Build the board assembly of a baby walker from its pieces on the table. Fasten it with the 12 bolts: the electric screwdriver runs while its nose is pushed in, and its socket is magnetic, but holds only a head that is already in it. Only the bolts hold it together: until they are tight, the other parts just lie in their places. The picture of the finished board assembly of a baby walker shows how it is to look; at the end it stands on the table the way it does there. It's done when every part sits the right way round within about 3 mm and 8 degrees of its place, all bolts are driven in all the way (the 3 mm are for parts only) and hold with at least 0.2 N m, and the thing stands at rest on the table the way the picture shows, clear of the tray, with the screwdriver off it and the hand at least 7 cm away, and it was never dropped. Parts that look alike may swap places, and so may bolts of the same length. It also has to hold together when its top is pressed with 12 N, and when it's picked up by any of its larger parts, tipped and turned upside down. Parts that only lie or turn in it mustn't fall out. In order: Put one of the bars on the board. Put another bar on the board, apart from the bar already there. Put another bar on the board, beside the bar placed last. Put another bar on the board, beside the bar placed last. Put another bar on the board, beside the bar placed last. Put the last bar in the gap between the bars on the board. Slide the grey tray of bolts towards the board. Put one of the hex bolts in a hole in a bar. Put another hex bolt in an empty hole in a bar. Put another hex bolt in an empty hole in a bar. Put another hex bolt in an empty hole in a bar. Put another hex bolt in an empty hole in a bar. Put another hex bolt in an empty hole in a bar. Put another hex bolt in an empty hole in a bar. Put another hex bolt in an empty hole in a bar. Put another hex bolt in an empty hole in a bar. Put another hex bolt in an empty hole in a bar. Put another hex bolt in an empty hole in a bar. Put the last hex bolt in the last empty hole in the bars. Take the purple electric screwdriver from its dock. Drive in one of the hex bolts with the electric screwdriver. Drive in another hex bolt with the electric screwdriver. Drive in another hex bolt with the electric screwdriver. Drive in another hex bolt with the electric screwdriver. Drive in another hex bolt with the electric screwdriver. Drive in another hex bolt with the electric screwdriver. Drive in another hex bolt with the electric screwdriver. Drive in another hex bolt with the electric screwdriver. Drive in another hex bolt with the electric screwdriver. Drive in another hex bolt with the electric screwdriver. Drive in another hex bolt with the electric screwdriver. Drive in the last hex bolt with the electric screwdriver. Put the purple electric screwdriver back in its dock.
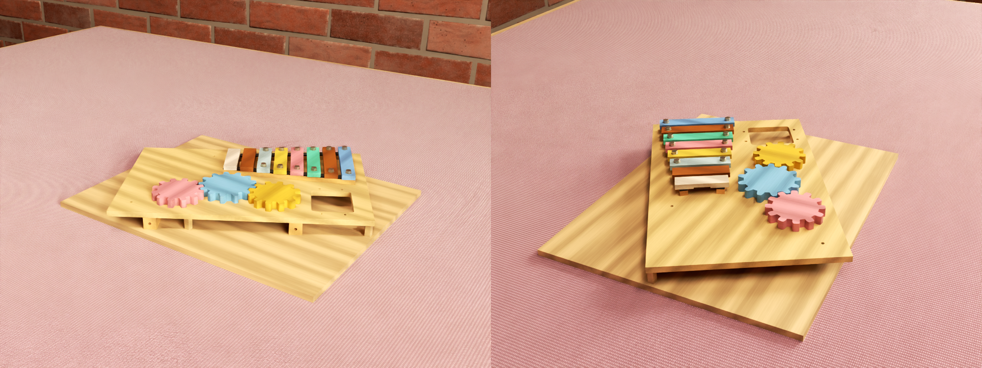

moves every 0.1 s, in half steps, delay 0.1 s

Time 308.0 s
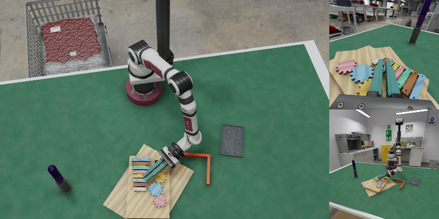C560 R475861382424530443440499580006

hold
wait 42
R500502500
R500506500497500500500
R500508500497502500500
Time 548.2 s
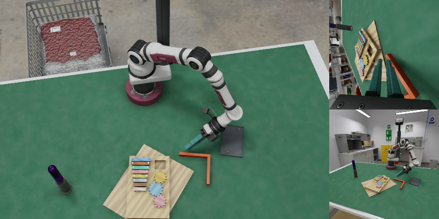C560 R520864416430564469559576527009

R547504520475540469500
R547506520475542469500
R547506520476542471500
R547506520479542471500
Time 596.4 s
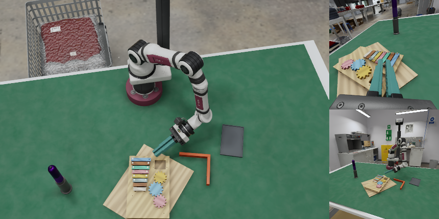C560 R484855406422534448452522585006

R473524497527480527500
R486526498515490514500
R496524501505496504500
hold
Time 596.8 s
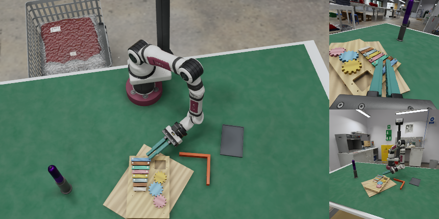C560 R478860405424530443439495579006

R500502500
hold
hold
hold
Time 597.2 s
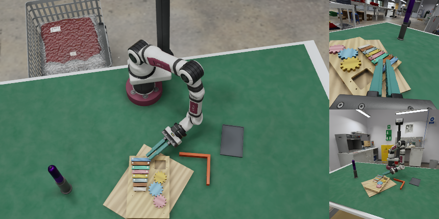C560 R478861405424530443439495579006

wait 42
R500502500
R502504499500502497500
R502504499501502494500
hold
hold
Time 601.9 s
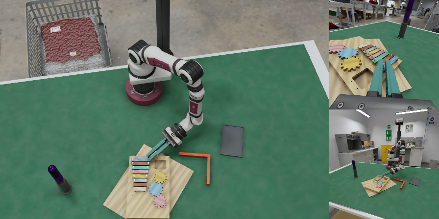C560 R478862405424532443439496579006

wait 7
R500500500500500503500
R500502500
R500506500
R500508500
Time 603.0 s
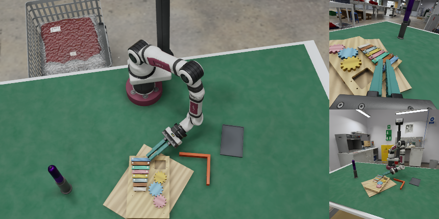C560 R478862405424531443439496579006

R500508500
R500508500
R500506500
R500504500
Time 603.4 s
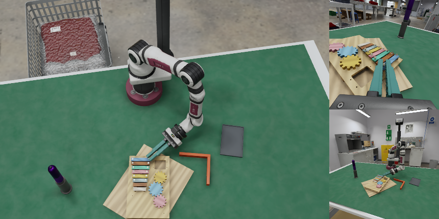C560 R478864405424531443439496579006

hold
R500502500
hold
hold
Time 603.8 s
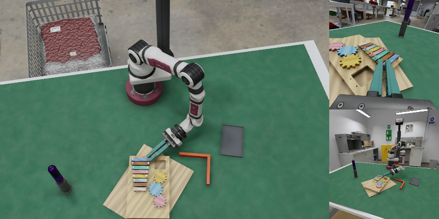C560 R479864405424531443439496579006

hold
R499500498500500500514
R499500498500500500507
hold
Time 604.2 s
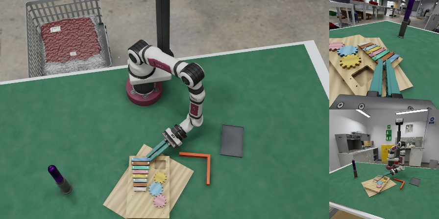C560 R479864405424531443439496579006

hold
hold
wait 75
R498488501
R494474499500500500539
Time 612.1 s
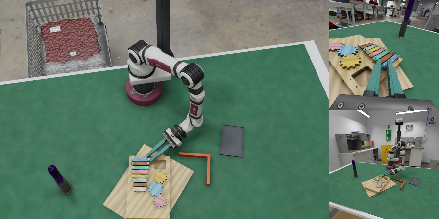C560 R478864405424531443439496579013

R474468489500506500500
R449466481500510500500
R425470473499514498500
R413474467499518498500
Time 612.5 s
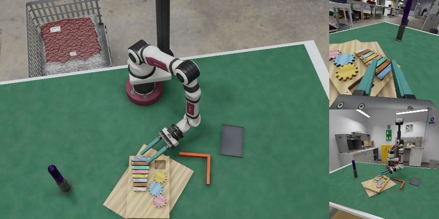C560 R473858403422531446442496581042

R406476467497518500500
R406478467497518500500
R406478467497518500500
R403476467497518500500
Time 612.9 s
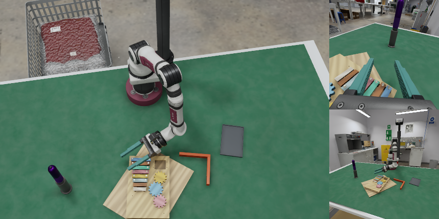C560 R453853395416533457454497589052

R403474467499518498500
R405476466500518500500
R405476466498518501500
R406476467497518500500
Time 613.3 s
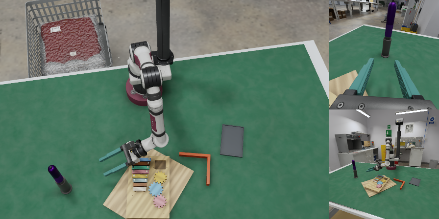C560 R432848388411534469467498594052

R407478469497518500500
R409480470497516500500
R417484474499512498500
R430488479499510498500
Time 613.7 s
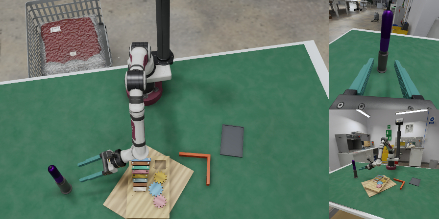C560 R411843381408534481480500598052

R451496487
R468504494
R485506496
hold
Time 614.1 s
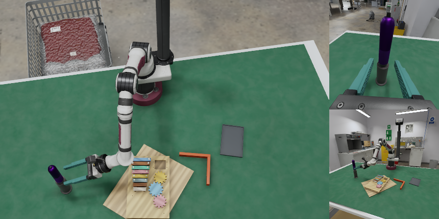C560 R400842378407535486485500599052

R499500498
hold
hold
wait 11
R492504499
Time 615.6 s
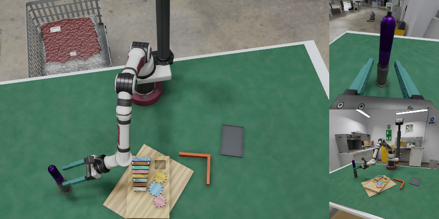C560 R399842378407535485484500599052

R478508497
R466512495
R460516492
R460516492
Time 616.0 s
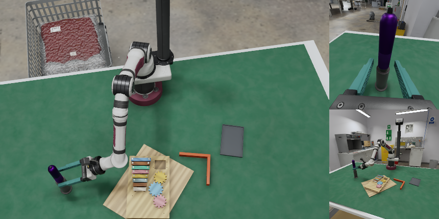C560 R394844377407535485485500599052

R465514496
R479508495500500500500
R492502499500500500460
R498500501500500500460
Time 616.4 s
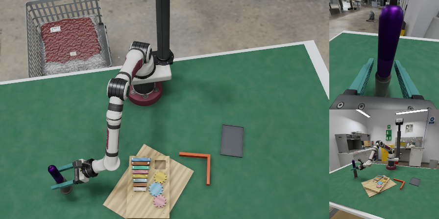C560 R387847376407535486485500599052

R500500500498500501460
R502500499500500503460
hold
hold
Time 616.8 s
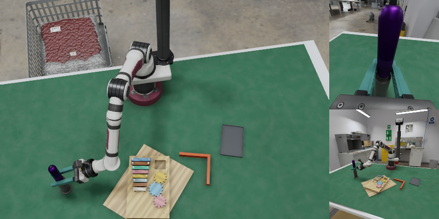C560 R387847376407534486485500599030

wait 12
R500494500
R500478500
R503458500
R502442499
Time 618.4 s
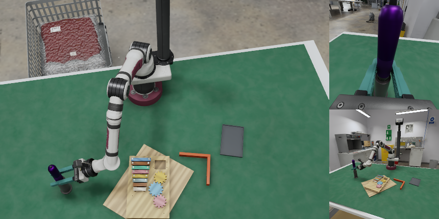C560 R387845376407534486485500599030

R499434498
R500432500
R506432501500500500500
R514432502
